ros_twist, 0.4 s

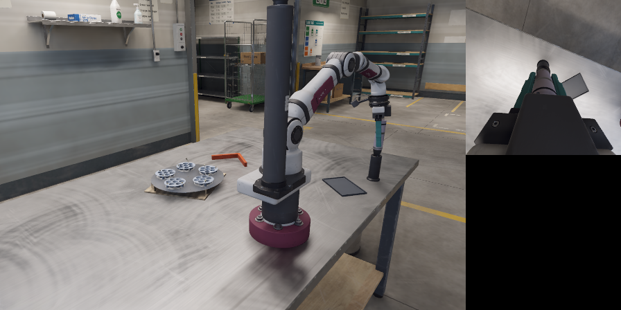R -85 -542 150, -13 -4 -99, -27 96 0, 32. Camera -425 704 510, 61 -72 -33, -77 -64 -1

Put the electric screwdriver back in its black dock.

twist: {linear: {x: -0.001, y: -0.001, z: -0.026}, angular: {x: 0.00, y: 0.00, z: 0.00}}
gripper: {position: 0.058}
